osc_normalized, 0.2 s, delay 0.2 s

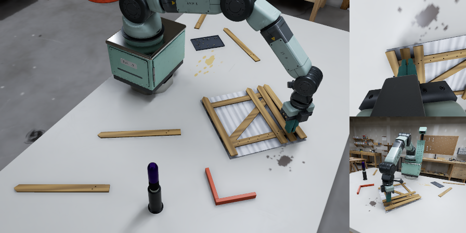R 614 -5 50, -1 1 -100, -67 -74 0, 5. Camera 681 -920 958, -36 59 -72, 85 52 0

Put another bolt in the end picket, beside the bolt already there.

[0.000, 0.000, -0.017, 0.000, 0.000, 0.000, 0.88]
